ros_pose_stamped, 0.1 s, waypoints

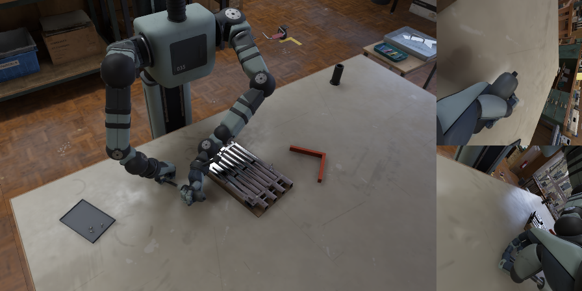R 375 -247 -2, 6 2 -100, -26 96 0, 0, tips 16 33 90, 16 44 91, 6 38 53, -9 36 48. L 518 -260 63, 31 -93 20, -45 5 89, 0, tips 31 -55 86, 16 -28 62, 5 -27 61, -7 -24 57. Base. Camera 1101 -506 939, -59 38 -71, 54 84 1
right_pose: {position: {x: 0.3749, y: -0.2467, z: -0.0017}, orientation: {x: -0.133, y: 0.991, z: 0.004, w: 0.031}}
right_gripper: {position: 0.0000}
right_thumb: {thumb_x: 0.0161, thumb_y: 0.0334, thumb_z: 0.0903}
right_index: {index_x: 0.0162, index_y: 0.0442, index_z: 0.0914}
right_middle: {middle_x: 0.0056, middle_y: 0.0380, middle_z: 0.0532}
right_ring: {ring_x: -0.0086, ring_y: 0.0357, ring_z: 0.0478}
left_pose: {position: {x: 0.5185, y: -0.2598, z: 0.0632}, orientation: {x: 0.630, y: -0.035, z: 0.283, w: 0.723}}
left_gripper: {position: 0.0000}
left_thumb: {thumb_x: 0.0313, thumb_y: -0.0547, thumb_z: 0.0862}
left_index: {index_x: 0.0162, index_y: -0.0282, index_z: 0.0621}
left_middle: {middle_x: 0.0047, middle_y: -0.0272, middle_z: 0.0613}
left_ring: {ring_x: -0.0072, ring_y: -0.0241, ring_z: 0.0573}
base: {forward: 0.0000, left: 0.0000, turn_left: 0.000}

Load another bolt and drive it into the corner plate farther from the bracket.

right_pose: {position: {x: 0.3767, y: -0.2466, z: -0.0019}, orientation: {x: -0.131, y: 0.991, z: 0.006, w: 0.030}}
right_thumb: {thumb_x: 0.0159, thumb_y: 0.0365, thumb_z: 0.0891}
right_index: {index_x: 0.0173, index_y: 0.0402, index_z: 0.0883}
right_ring: {ring_x: -0.0086, ring_y: 0.0357, ring_z: 0.0477}
left_pose: {position: {x: 0.5098, y: -0.2617, z: 0.0632}, orientation: {x: 0.629, y: -0.037, z: 0.286, w: 0.722}}
left_thumb: {thumb_x: 0.0289, thumb_y: -0.0620, thumb_z: 0.0818}
left_index: {index_x: 0.0183, index_y: -0.0371, index_z: 0.0440}
left_middle: {middle_x: 0.0052, middle_y: -0.0372, middle_z: 0.0473}
left_ring: {ring_x: -0.0082, ring_y: -0.0361, ring_z: 0.0443}
base: {forward: -0.0001, left: 0.0000, turn_left: 0.000}
